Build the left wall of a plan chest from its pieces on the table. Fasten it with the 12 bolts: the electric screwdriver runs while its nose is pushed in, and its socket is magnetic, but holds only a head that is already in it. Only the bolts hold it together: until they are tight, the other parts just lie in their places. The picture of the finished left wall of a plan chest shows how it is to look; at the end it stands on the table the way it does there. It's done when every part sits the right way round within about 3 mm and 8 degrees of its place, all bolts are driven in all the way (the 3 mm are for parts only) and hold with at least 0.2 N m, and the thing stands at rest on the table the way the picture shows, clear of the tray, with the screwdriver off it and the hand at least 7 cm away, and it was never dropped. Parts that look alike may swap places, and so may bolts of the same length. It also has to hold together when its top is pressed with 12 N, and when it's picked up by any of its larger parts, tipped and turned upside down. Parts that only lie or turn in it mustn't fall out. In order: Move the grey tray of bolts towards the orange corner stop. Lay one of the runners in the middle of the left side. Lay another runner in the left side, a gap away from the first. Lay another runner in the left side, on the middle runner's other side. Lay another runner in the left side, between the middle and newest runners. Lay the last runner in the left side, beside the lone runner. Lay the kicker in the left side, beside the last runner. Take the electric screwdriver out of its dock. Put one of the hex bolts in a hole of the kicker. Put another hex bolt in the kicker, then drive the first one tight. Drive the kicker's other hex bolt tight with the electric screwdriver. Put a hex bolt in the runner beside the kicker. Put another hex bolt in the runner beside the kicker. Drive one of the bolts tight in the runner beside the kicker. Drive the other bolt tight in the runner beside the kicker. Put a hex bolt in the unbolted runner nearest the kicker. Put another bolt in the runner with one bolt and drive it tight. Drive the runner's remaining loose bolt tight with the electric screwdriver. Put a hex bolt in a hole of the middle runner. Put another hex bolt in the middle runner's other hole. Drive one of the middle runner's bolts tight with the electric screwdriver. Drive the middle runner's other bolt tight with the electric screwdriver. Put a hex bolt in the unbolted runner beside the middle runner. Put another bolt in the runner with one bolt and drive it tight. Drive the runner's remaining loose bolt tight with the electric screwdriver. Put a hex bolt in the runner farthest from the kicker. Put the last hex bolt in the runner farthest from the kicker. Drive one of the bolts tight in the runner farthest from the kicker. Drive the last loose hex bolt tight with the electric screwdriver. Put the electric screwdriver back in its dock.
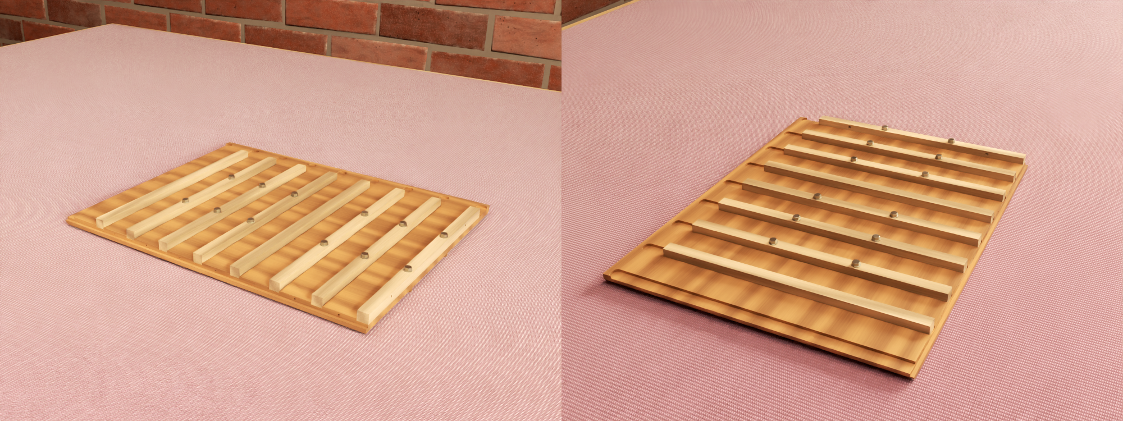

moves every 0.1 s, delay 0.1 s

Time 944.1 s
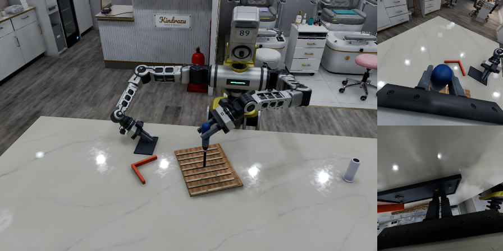C534 R452730555576564492510500599006e438664619 L512665480418553476472500596034e621646525

R503484497497498502500
R508483492493497503500
R514484487489494505500
R522486482484491508500
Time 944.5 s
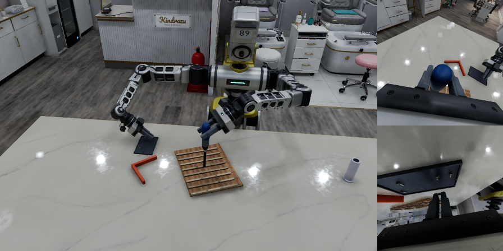C534 R454724553575566490508506600006e438664622 L512665480418553477472500596034e621646525

R529490478480489510500
R533494476478486512500
R534497475477485514500
R534499475477484515500
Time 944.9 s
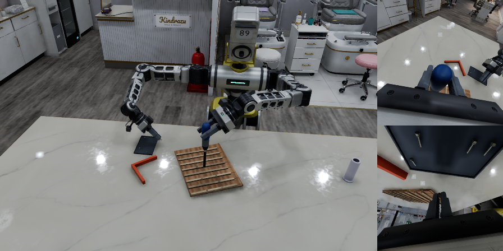C534 R466720544566573483488533594006e438663623 L512665480418553476472500596034e621646525

R534499475478484515500
R533499475479483516500
R533499476480483517500
R534499476481483518500e500492474
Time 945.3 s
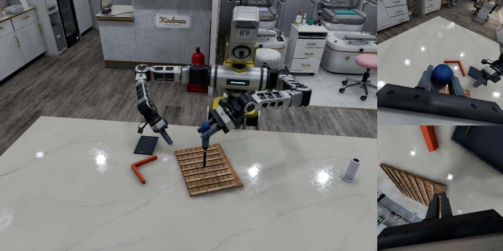C534 R481719533554580473456554571006e437663617 L512665480418553476472500596034e621646525

R534499477482482519500
R536499478483482519500e503488462
R537500478484482520500e507486457 Le500504501
R538501479485482521500
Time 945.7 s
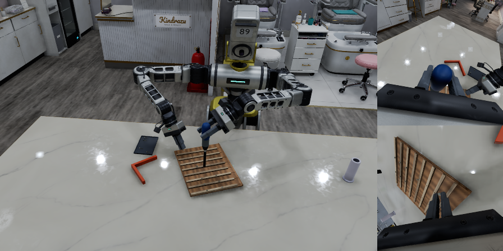C534 R499719521538584462422552535006e439657598 L512665480418553476472500596034e621645525

R537500480487482522500
R538498482488481522500e523484447
R537499483489481522500
R533501484491484520500
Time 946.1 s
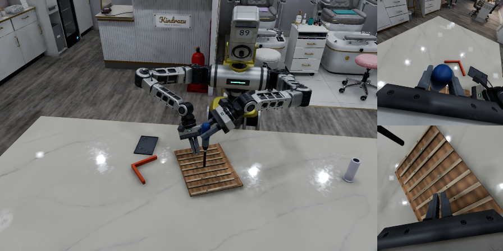C534 R515719513522586453403526501006e449651576 L512665480418553476472500596034e621646525

R528504487493486517500
R521506491495489513500
R514508493496493509500
R507508496498496505500
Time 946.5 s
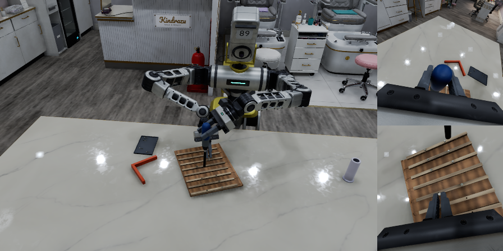C534 R527721508511585448402502481006e459649562 L512665480418553476472500596034e621646525

R503507499
R500505500
hold
hold
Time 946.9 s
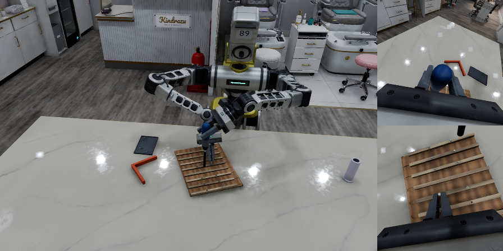C534 R528724507510584447402499479006e460650561 L512665480418553477472500596034e621646525

R500500500
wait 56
R500501500
R500502500
R500503500
R500503500
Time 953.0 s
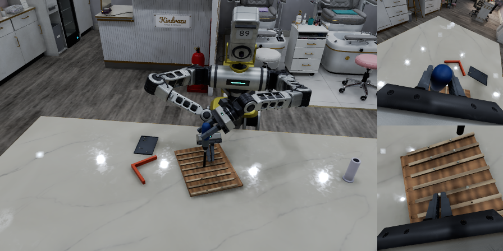C534 R528724507510584447402499479006e460651561 L512665480418553477472500596034e621646525

R500502501
R500502501
hold
R499502500
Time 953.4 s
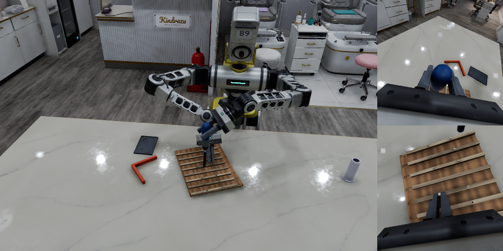C534 R528725507510584447402499479006e460651561 L512665480418553476472500596034e621646525

hold
R500502500
R500501500
hold
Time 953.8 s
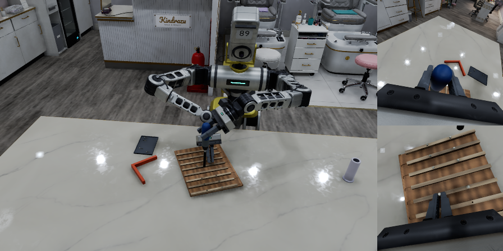C534 R528726507510584448402499479006e460652561 L512665480418553477472500596034e621646525

hold
hold
hold
hold
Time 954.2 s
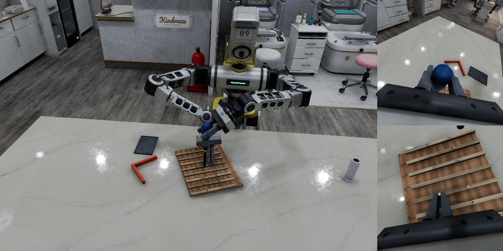C534 R528726507510584447402499479006e460652561 L512665480418553476472500596034e621646525

hold
hold
hold
hold
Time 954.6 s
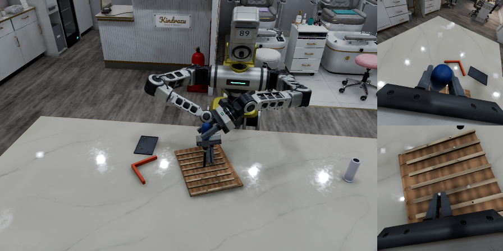C534 R528726507510584447402499479006e460652561 L512665480418553477472500596034e621646525

hold
hold
hold
hold
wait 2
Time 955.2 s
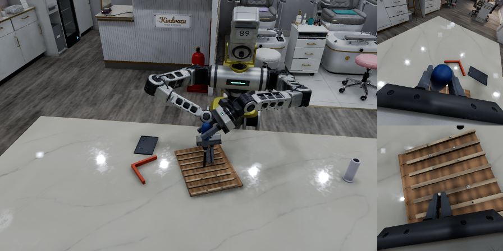C534 R528726507510584447402499479006e460652561 L512665480418553477472500596034e621646525

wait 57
R501501500
hold
R500500500500500500514
R500500500500500500508
hold
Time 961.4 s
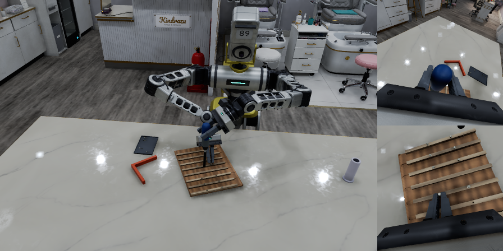C534 R528726507510584447402499479020e460652560 L512665480418553476472500596034e621646525

hold
hold
hold
R500498500 L499500502
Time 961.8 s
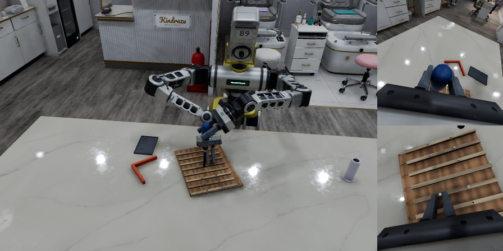C534 R528726507510584447402499479014e460652560 L512665480418553476472500596034e621646525

R499497500 L498502505500501500500
R499493501499500500500 L496504511500502500500
R499489501 L495507517500502500500
R496488499497499499500 L492511523500503500500
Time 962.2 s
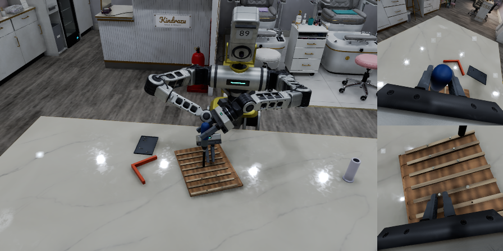C534 R527724507510584447402498479014e460650561 L511667483418553478474500597034e621646525

R492489496493498498500 L489515528500504500500
R488493492490497497500 L488518529500504500500e498498500
R487498491489497497500 L490518526500504500500
R489505492489498497500 L493517520500503500500
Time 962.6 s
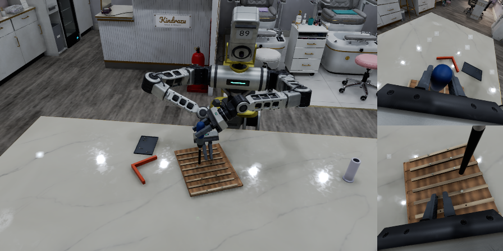C534 R523720504515577438403499476014e454653568 L506673495417553482479500598034e621646525

R491510493490498497500 L495516514500502500500
R494511495493498498500 L498511508
R497511498 L500507504
R499509500499500499492 L501503500
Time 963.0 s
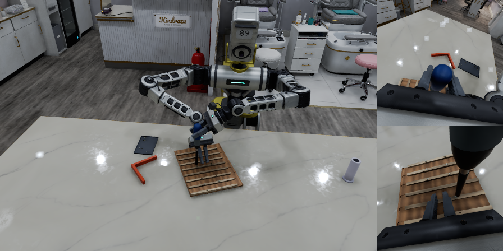C534 R520724502519569430404500473014e450659571 L504680500416553484482500598034e621647525

R500506500 L501502500
R500504500
R500503499
R500504500
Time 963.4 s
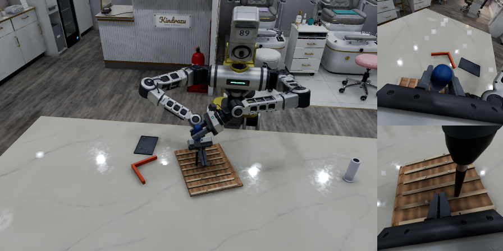C534 R520726502520568429404500473002e450661571 L505681500416553484482500598034e621648525

hold
hold
hold
hold
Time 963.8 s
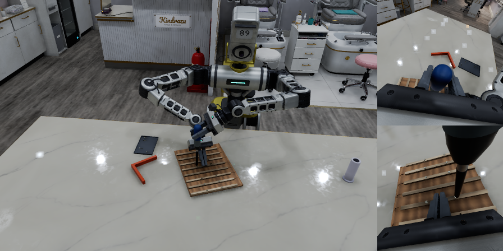C534 R520726502520567429404500473002e450661571 L505681500416553484481500598034e621648525

hold
hold
hold
hold
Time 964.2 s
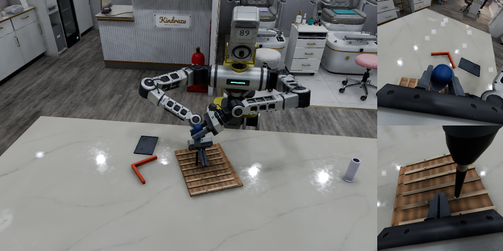C534 R520726502520567429404500473002e450661571 L505681500416553484481500598034e621648525

hold
hold
hold
hold
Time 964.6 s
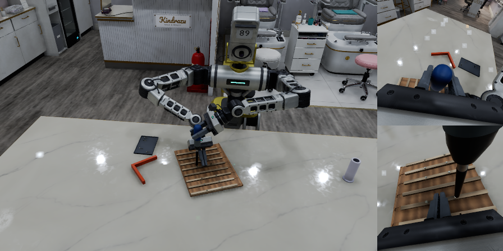C534 R520726502520567429404500473002e450661571 L505681500416553484481500598034e621648525

hold
hold
hold
hold
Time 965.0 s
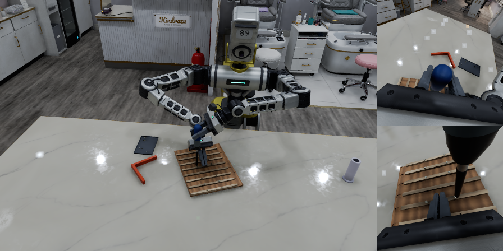C534 R520726502520567429404500473002e450661571 L505681500416553484481500598034e621648525

hold
hold
hold
hold
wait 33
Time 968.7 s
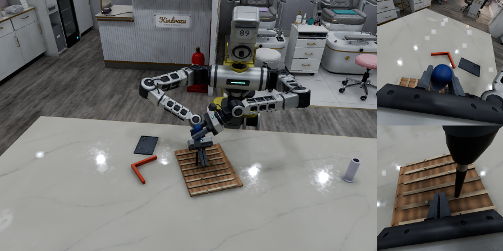C534 R520726502520567429404500473002e450661571 L505681500416553484482500598034e621648525

hold
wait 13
L500501499
L500502499
L500502500
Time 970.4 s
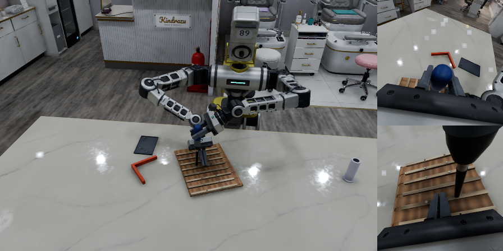C534 R520726502520567429404500473002e450661571 L505681500416553484481500598034e621648525

L500502500
hold
L501501500
L502500500
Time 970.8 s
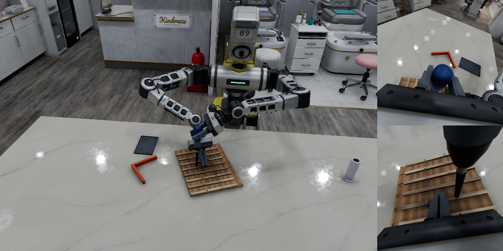C534 R520726502520567429404500473002e450661571 L505682500416553484482500598034e621648525

L503500500
L503500500
hold
hold
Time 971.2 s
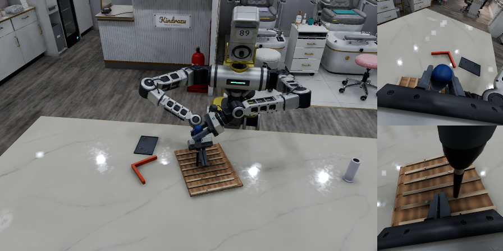C534 R520726502520567429404500473002e450661571 L505682500416552484482500598034e622648524

L500500500
L499500500
L498500500
hold
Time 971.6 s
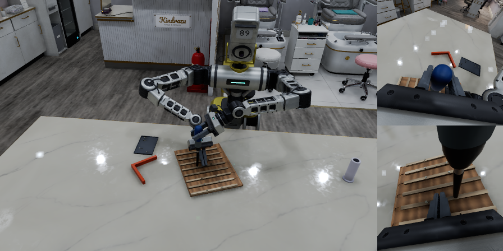C534 R520726502520567429404500473002e450661571 L505682500416552484481500598034e621648525

hold
hold
hold
hold
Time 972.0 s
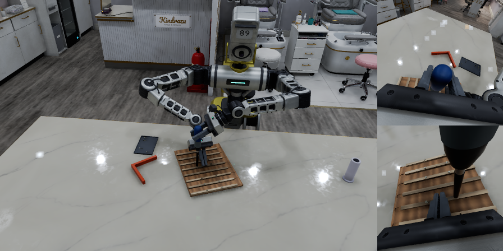C534 R520726502520567429404500473002e450661571 L505682500416553484481500598034e621648525

hold
hold
hold
hold
hold
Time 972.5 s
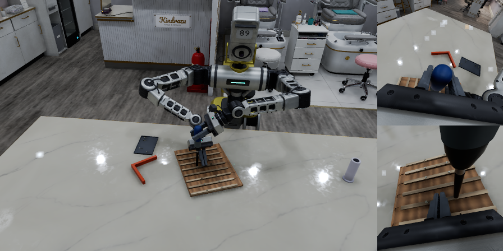C534 R520726502520567429404500473002e450661571 L505682500416553484482500598034e621648525

hold
hold
hold
hold
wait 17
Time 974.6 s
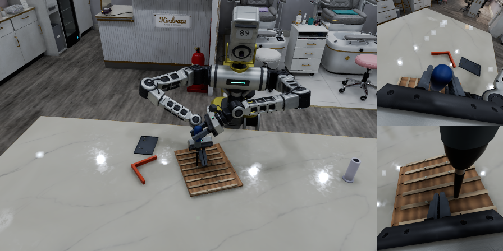C534 R520726502520567429404500473002e450661571 L505682500416553484481500598034e621648525

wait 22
L500500499
L500500498
L500500498
L500500498
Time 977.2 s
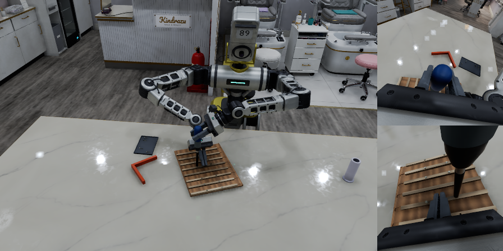C534 R520726502520567429404500473002e450661571 L505682499416553485481500598034e621649524

hold
hold
hold
L500500500
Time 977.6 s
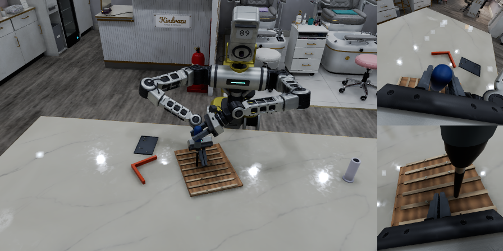C534 R520726502520567429404500473002e450661571 L505682499416553485482499598034e621649524

hold
L500500501
hold
hold
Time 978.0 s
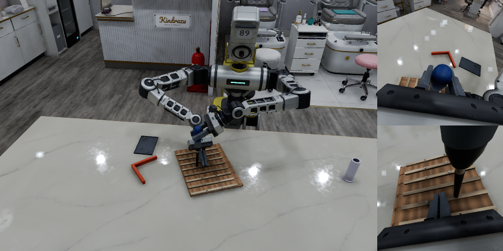C534 R520726502520567429404500473002e450661571 L505682500416553484481500598034e621648524

hold
hold
hold
hold
hold
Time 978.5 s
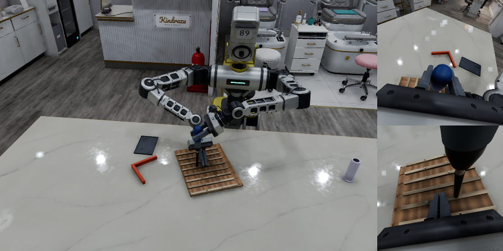C534 R520726502520567429404500473002e450661571 L505682500416553484481500598034e621648524

hold
hold
hold
hold
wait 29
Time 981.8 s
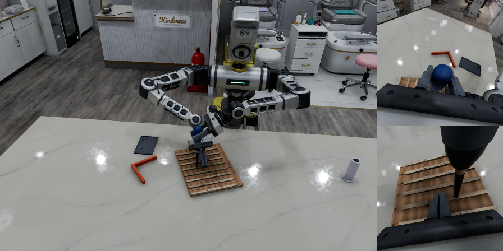C534 R520726502520567429404500473002e450661571 L505682500416553484481500598034e621648524

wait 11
L500499499
hold
L500500499
L500501500
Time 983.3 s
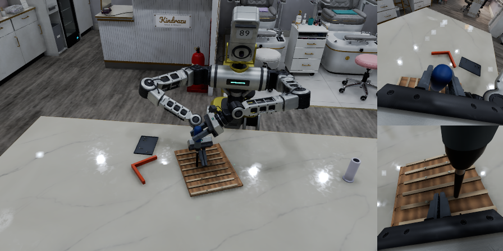C534 R520726502520567429404500473002e450661571 L505682500417553484481500598034e621649524

hold
L501502501
L501504501
L500505500
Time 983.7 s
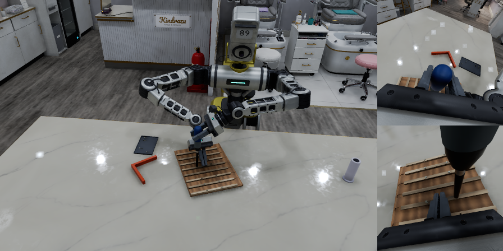C534 R520726502520567429404500473002e450661571 L505682500416552484481500598034e621648524

L499506499
hold
hold
hold
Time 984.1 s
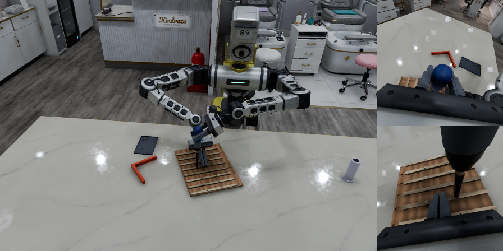C534 R520726502520567429404500473002e450661571 L505683500416552484481500598034e621649524

hold
hold
hold
hold
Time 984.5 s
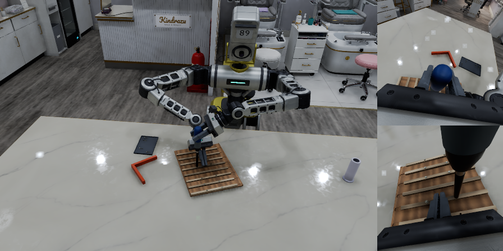C534 R520726502520567429404500473002e450661571 L505683500416552484481500598034e621649524

hold
hold
hold
hold
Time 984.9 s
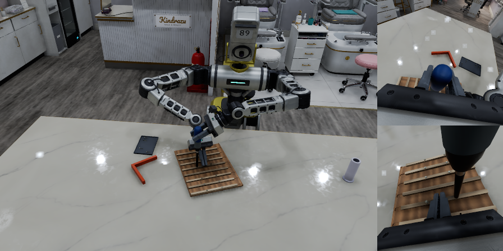C534 R520726502520567429404500473002e450661571 L505683500416552484481500598034e621649524

hold
hold
hold
hold
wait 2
